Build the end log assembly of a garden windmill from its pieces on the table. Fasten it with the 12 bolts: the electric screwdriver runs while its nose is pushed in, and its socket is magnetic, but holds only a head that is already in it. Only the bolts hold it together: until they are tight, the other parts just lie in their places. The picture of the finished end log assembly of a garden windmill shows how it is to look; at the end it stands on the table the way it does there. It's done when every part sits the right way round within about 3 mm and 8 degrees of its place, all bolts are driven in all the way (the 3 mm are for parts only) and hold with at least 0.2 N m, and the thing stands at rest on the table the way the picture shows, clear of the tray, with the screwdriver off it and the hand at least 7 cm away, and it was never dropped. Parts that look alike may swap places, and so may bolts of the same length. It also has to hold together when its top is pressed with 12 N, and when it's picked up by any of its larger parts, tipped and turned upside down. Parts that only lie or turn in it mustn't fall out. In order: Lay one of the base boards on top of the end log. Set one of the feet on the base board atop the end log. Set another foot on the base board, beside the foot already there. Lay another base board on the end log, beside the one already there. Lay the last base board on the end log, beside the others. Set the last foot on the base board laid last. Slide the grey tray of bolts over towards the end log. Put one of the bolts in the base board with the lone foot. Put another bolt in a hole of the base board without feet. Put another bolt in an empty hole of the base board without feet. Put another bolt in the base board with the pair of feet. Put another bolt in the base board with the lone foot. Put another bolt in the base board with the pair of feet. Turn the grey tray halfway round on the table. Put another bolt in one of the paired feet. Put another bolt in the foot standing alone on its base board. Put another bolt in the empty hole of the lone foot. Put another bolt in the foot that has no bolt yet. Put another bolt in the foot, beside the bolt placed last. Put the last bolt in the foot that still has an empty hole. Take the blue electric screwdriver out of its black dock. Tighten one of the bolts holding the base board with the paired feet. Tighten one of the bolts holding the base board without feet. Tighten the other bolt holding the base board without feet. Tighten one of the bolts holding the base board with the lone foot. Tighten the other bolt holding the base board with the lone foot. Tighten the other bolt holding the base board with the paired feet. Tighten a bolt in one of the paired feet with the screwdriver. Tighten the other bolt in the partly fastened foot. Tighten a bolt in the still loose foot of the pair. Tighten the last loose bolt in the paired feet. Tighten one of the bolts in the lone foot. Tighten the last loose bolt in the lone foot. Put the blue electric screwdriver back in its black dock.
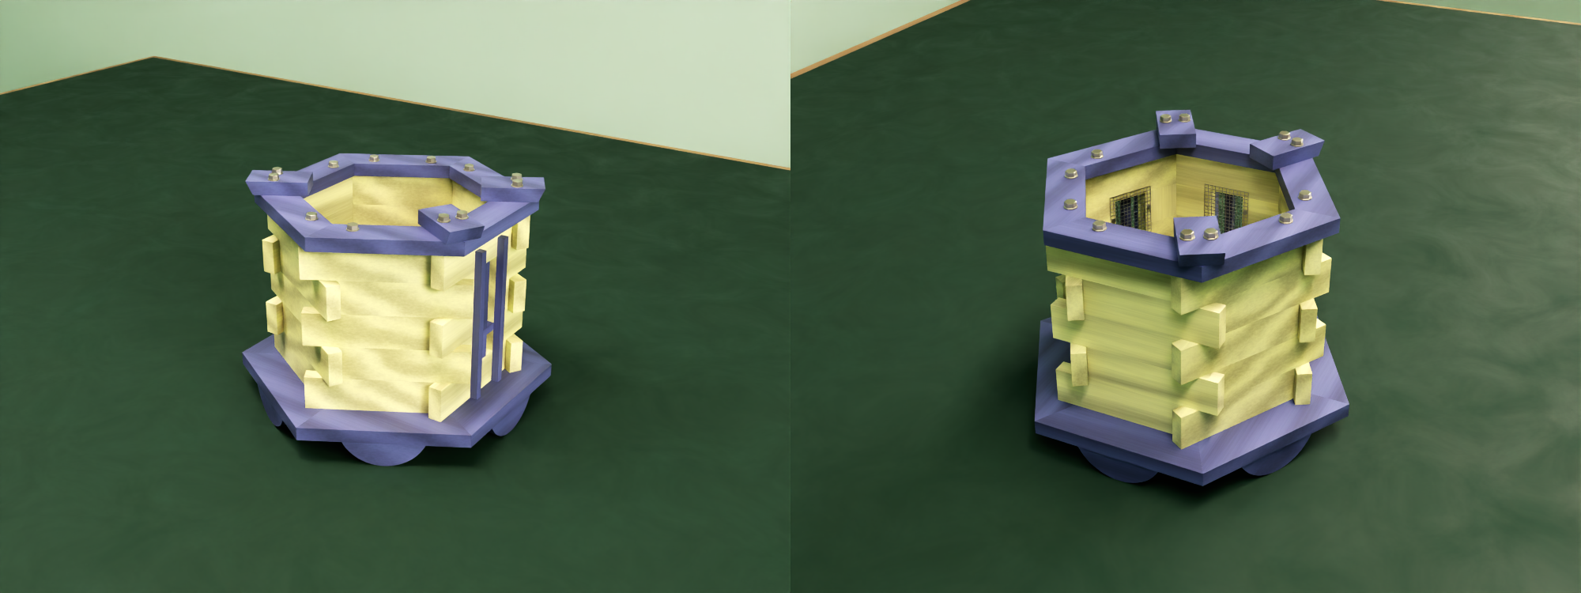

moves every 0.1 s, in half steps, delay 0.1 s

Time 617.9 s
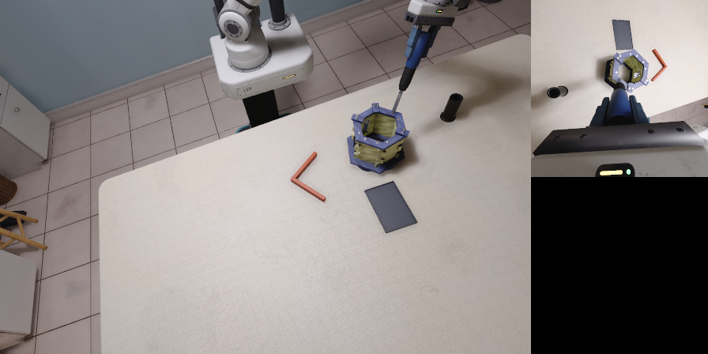C558 R577662430475590464407467482034e508573477

R486470488507500495500
R478466486511500492500
R469470486514500489500
R457478487518502487500
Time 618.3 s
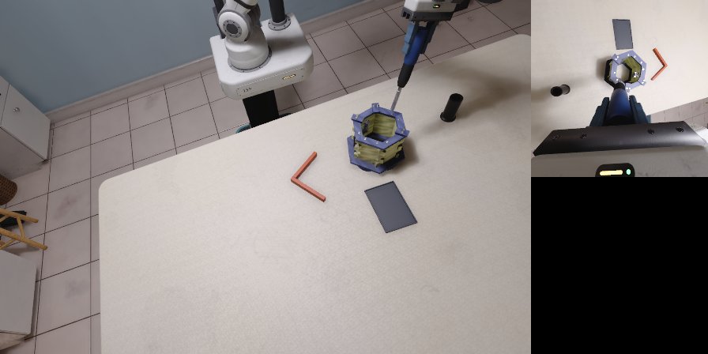C558 R572656427481594471405475480034e500569476

R448484487520502483500
R446488488521500481500
R449490490520500483500
R455494491519500485500
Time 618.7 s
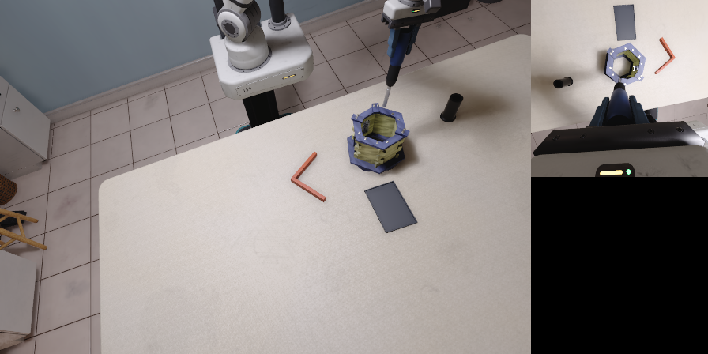C558 R561653424494599486403491478034e487563475

R466496492515498488500
R478496495511498492500
R489496499506500496500
R496498500
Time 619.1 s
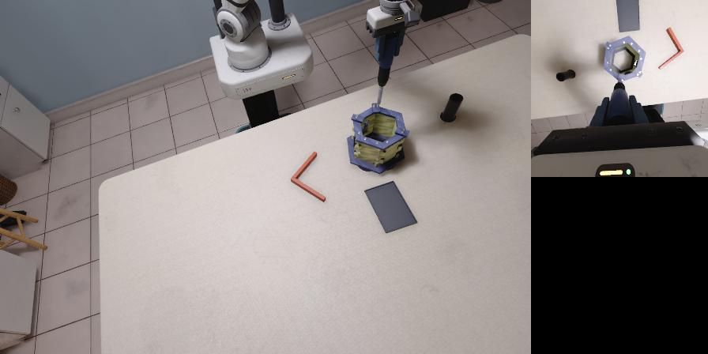C558 R556653423501600495403499476034e482561474

hold
hold
R499498502501500498500
hold
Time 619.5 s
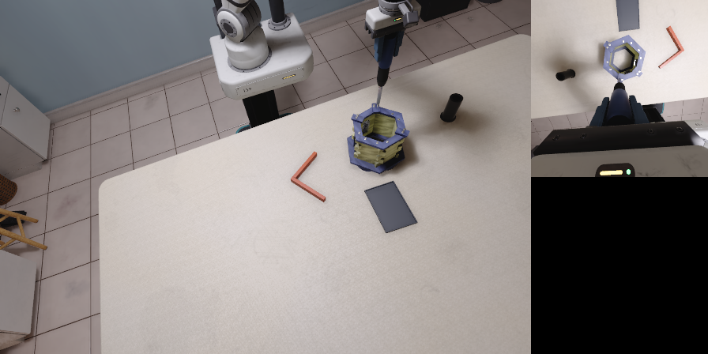C558 R556653423501600496403500476034e482561474

R500496500
hold
hold
hold
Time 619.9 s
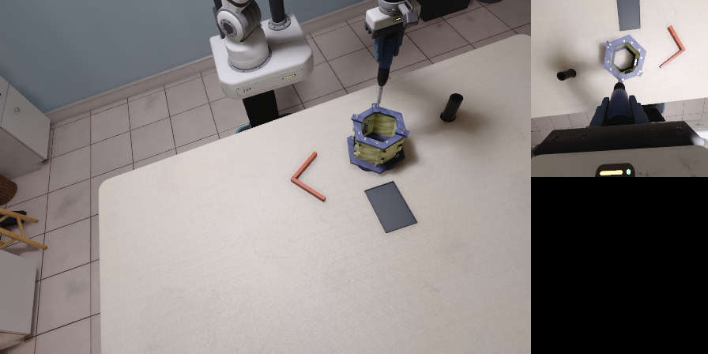C558 R556653423501600496403500476034e482561474

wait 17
R499500502
R499504502
R500508500
R500506500
R498504499
